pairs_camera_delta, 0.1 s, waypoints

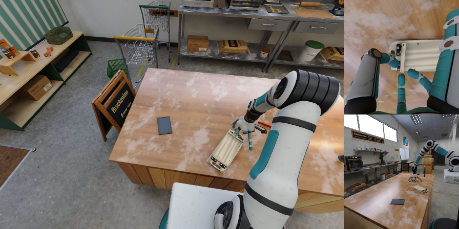R 431 118 957, 0 62 79, -100 -7 6, 28, tips 0 -22 132, 113 -36 129, 13 18 133, -13 17 132, -113 -36 129. Base. Camera 900, 0 -62 -78

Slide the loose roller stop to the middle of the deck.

position x=-7 y=+14 z=+18 rotation rx=-0.2 ry=-22.9 rz=-28.8 thumb thumb_x=+0 thumb_y=+0 thumb_z=+0 index index_x=-1 index_y=+1 index_z=+1 middle middle_x=+0 middle_y=+0 middle_z=+0 ring ring_x=+0 ring_y=+0 ring_z=+0 little little_x=+0 little_y=+0 little_z=+1 | base forward=+0 left=+0 turn_left=+0.0
